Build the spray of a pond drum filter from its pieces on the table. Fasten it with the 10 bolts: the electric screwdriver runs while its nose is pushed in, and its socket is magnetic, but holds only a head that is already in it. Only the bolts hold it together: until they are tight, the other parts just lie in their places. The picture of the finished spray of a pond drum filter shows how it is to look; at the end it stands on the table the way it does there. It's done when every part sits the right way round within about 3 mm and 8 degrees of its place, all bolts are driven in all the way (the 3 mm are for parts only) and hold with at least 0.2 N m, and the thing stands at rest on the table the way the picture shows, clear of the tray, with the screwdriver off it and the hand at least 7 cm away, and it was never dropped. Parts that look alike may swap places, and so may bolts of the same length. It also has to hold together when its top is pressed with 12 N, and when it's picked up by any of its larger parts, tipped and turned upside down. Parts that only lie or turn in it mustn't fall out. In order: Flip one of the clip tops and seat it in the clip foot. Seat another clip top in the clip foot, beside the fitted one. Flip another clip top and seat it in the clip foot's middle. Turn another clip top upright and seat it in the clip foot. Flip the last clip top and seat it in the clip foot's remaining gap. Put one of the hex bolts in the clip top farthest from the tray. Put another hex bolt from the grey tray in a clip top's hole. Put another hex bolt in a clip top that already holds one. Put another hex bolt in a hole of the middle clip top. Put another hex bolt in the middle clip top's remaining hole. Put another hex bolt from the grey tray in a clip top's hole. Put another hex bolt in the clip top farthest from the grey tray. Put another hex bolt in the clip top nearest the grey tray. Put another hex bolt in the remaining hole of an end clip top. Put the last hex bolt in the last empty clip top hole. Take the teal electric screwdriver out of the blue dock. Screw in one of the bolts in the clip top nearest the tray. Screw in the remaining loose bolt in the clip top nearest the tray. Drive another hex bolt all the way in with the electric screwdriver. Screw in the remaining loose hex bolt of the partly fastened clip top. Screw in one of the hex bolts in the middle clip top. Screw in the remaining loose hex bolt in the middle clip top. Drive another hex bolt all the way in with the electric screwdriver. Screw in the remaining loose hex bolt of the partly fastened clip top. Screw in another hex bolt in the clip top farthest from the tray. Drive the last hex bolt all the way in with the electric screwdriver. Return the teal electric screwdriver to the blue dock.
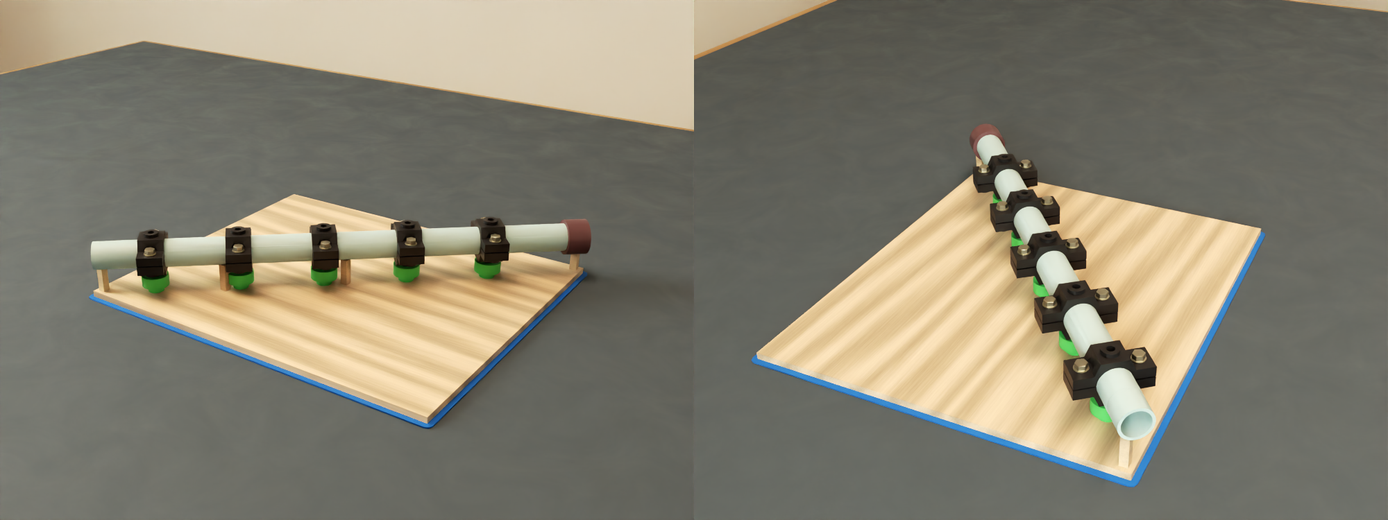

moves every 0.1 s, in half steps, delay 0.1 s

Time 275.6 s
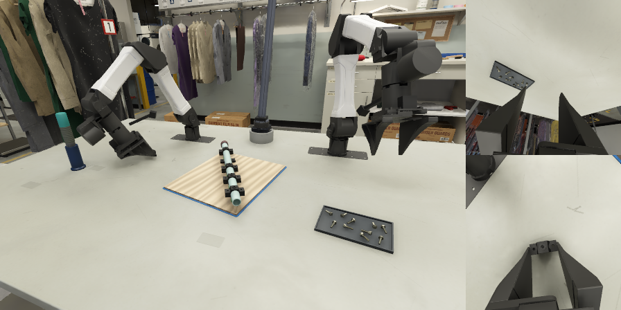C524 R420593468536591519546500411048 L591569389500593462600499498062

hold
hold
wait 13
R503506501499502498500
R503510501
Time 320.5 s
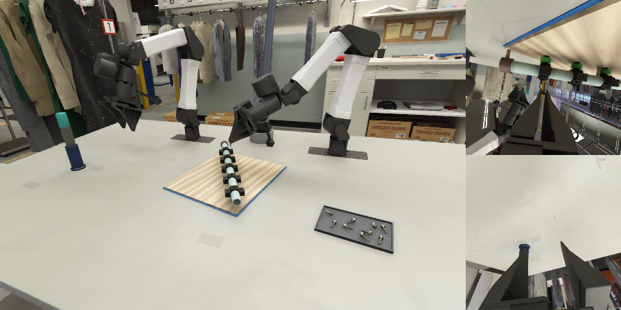C524 R403566464471589465577500436061 L495580448412545485518501402008

hold
hold
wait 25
L501508502
L502510504
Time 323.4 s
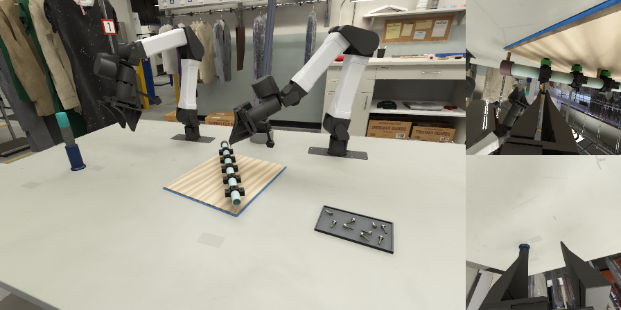C524 R403566464471589465577500436061 L495580448412545485518501402008

L502510504
L501508502
L501508502
L501508502
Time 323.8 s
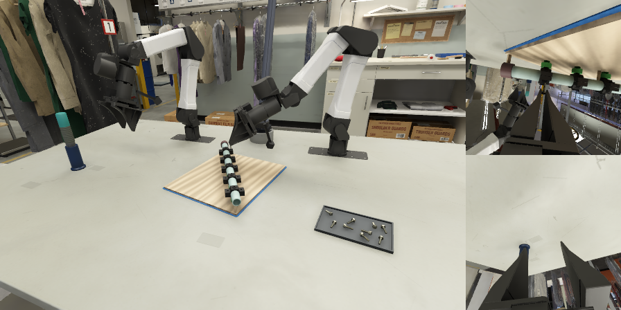C524 R403566464471589465577500436061 L495582449412545485518501402008

L501510502
hold
L502508499
L502508499
